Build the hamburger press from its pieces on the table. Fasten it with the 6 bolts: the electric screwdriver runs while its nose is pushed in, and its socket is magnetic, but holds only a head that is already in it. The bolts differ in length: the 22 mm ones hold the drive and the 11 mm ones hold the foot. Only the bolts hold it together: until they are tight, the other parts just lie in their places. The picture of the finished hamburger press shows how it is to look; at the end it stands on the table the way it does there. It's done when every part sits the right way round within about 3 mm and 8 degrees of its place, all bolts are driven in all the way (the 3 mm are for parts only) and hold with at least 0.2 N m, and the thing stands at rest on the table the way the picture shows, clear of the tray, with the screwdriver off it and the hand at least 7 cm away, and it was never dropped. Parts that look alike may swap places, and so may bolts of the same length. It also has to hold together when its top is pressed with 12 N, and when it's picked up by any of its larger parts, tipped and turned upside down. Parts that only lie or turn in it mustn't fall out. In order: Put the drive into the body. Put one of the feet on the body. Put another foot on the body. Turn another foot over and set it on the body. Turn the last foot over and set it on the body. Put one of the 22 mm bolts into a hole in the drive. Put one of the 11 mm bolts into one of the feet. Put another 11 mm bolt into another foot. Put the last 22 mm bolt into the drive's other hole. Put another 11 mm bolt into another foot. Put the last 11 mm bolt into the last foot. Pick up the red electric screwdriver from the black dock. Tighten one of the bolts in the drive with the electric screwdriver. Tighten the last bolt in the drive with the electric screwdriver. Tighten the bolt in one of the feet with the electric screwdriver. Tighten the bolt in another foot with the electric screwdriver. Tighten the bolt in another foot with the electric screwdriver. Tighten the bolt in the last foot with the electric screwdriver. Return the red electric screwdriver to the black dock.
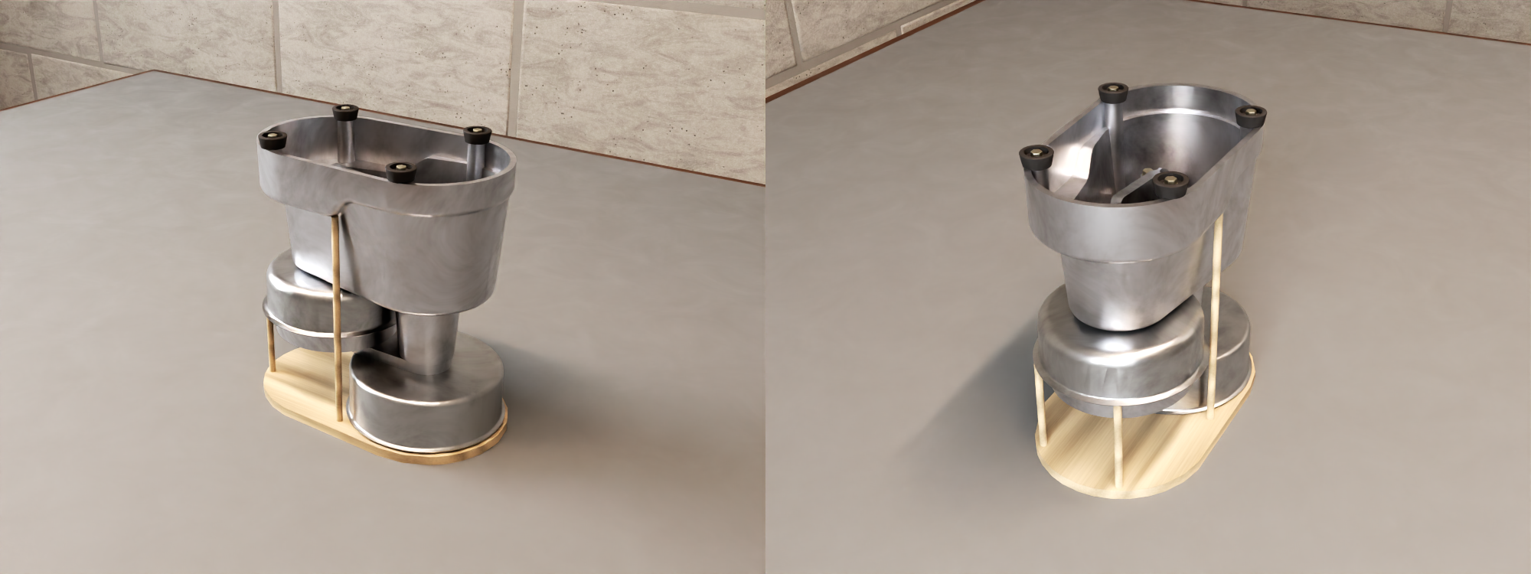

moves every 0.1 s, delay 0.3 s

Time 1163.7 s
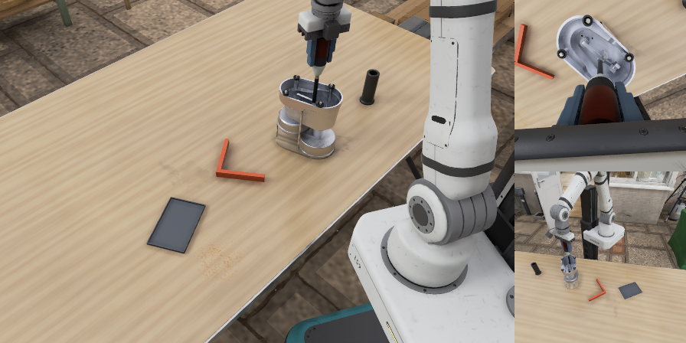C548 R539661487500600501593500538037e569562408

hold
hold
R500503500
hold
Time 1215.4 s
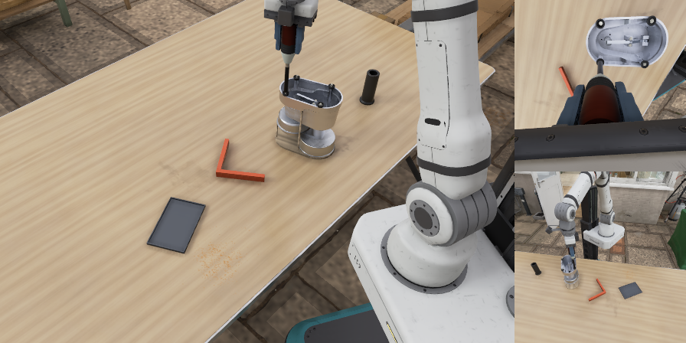C548 R520653487501600502594500465037e562563410

hold
hold
hold
hold
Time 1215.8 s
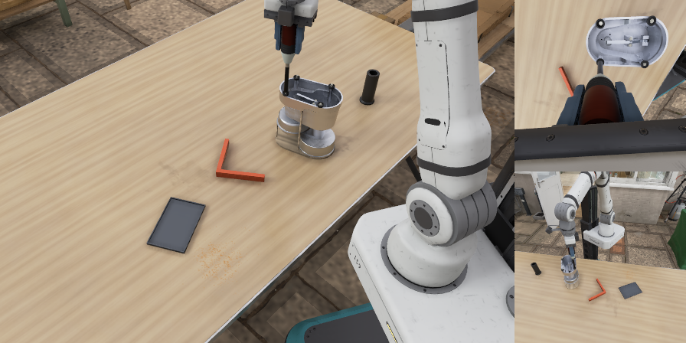C548 R520653487501600502594500465037e562563410

hold
hold
hold
hold
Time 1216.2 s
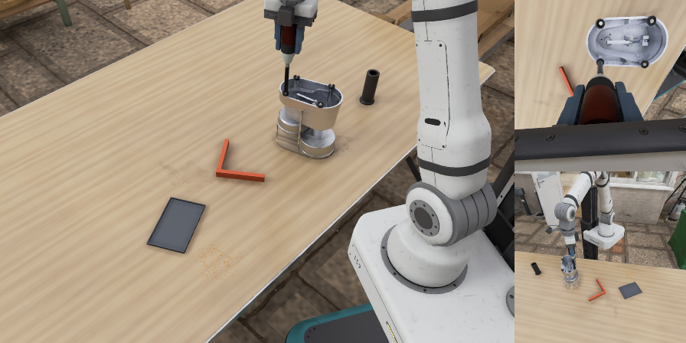C548 R520653487501600502594500465037e562563410

hold
hold
hold
hold
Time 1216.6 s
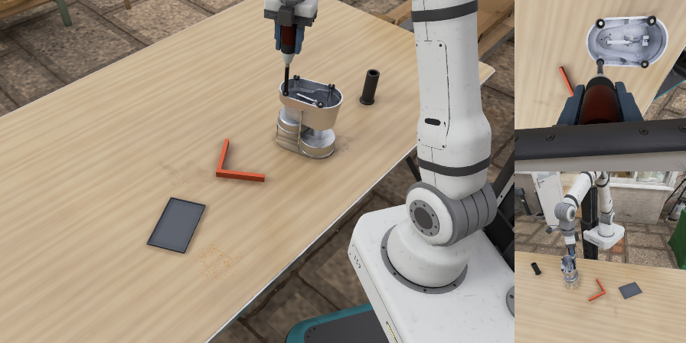C548 R520653487501600502594500465037e562563410

hold
hold
hold
hold
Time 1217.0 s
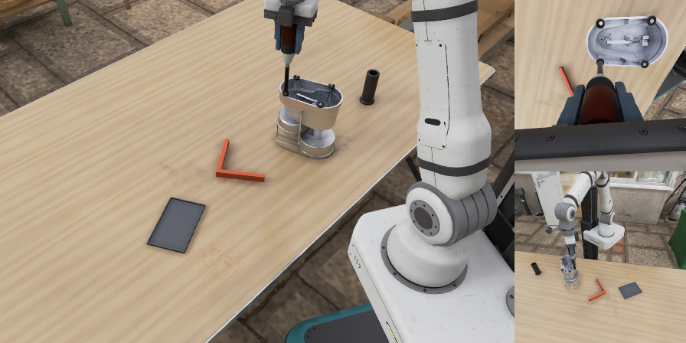C548 R520653487501600502594500465037e562563410

hold
hold
hold
hold
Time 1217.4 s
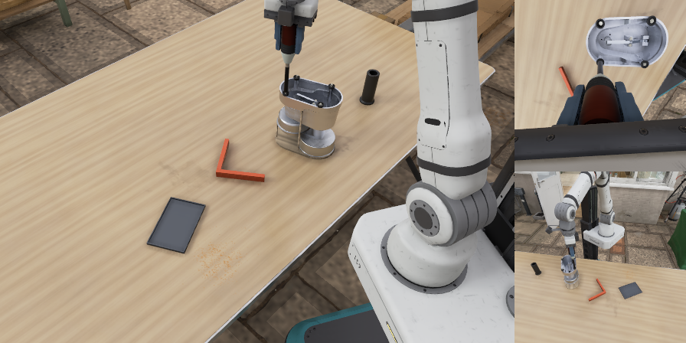C548 R520653487501600502594500465037e562563410

hold
hold
hold
R501499500
